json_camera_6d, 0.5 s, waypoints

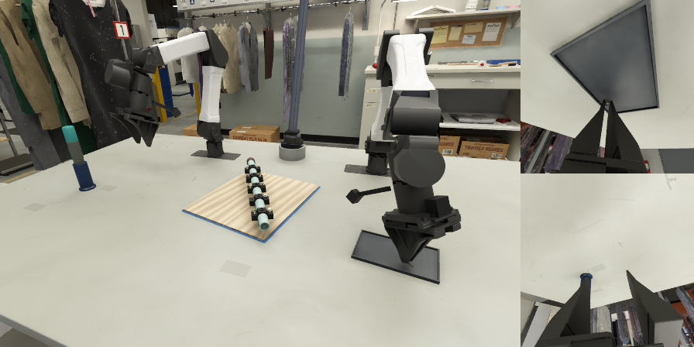R -372 -102 895, -22 97 8, 77 22 -59, 61. L 267 151 513, 22 98 3, 91 -21 35, 8. Camera 381, -4 -91 -41
{"right": {"position": [-0.372, -0.102, 0.895], "rotation": [0.594, 0.069, 0.802, 0.774, 0.224, -0.592], "gripper": 0.061}, "left": {"position": [0.267, 0.151, 0.513], "rotation": [-0.349, 0.049, 0.936, 0.912, -0.212, 0.351], "gripper": 0.008}}

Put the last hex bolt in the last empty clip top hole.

{"right": {"position": [-0.372, -0.102, 0.894], "rotation": [0.589, 0.068, 0.805, 0.778, 0.223, -0.588], "gripper": 0.061}, "left": {"position": [0.258, 0.142, 0.526], "rotation": [-0.525, 0.103, 0.845, 0.798, -0.284, 0.531], "gripper": 0.000}}
